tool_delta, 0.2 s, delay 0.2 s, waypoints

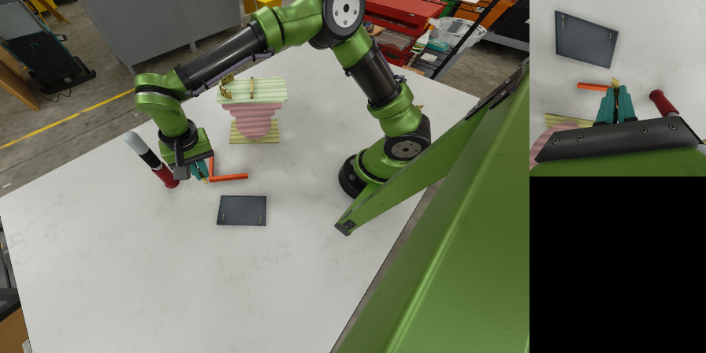R -167 393 247, 0 100 0, -90 0 -43, 9. Camera 1291, 0 86 51, 100 0 0

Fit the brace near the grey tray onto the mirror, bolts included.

R464443464501499557497
